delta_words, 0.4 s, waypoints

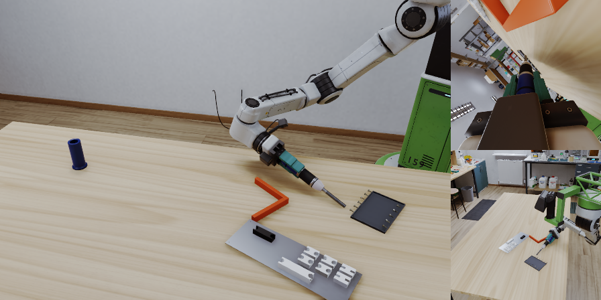R 214 663 950, 71 30 -63, 13 83 54, 33. Base. Camera 721, 0 53 85, 100 0 0

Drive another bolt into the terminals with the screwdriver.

R right 5 down 1 near 3 tipaway 0 close 18
